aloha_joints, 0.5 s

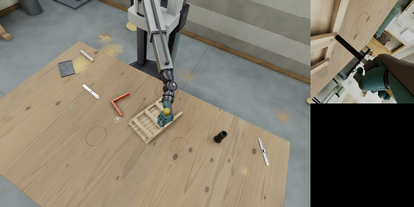R joints -43 72 217 -105 -24 17, 754 495 134, 95 -30 -11, 29 95 -16, 0, tips 35 65 102, 19 32 73, 5 28 74, -9 26 68, -21 27 68. Torso joints 660. Base. Camera 1124 621 943, -50 -21 -84, -49 87 7
[-0.749, 1.260, 0.217, -1.833, -0.420, 0.304, 0.00, 0.035, 0.065, 0.102, 0.019, 0.032, 0.073, 0.005, 0.028, 0.074, -0.009, 0.026, 0.068, -0.021, 0.027, 0.068, 0.660, 0.000, 0.000, 0.000]

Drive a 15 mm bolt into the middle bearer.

[-0.750, 1.253, 0.218, -1.852, -0.423, 0.316, 0.00, 0.034, 0.066, 0.102, 0.021, 0.030, 0.068, 0.005, 0.028, 0.074, -0.008, 0.027, 0.057, -0.018, 0.028, 0.053, 0.660, 0.000, 0.000, 0.000]
